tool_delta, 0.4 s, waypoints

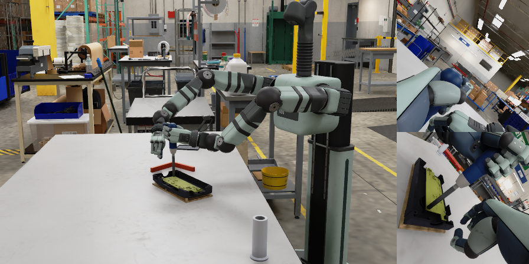R -155 505 1784, -2 95 -32, -6 -32 -95, 4, tips 14 27 90, 15 51 91, 6 36 63, -9 33 55. L -134 375 1772, -71 -13 69, 68 12 72, 0, tips 30 -54 86, 16 -29 64, 5 -27 62, -7 -24 58. Base. Camera 589, 0 22 98, 100 1 0

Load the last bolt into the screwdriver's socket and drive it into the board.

R500500500500500500499t500500500i500499500m500500500r500501499 L496501500500501500500t497491494i500493478m500490485r498486487 B500500500
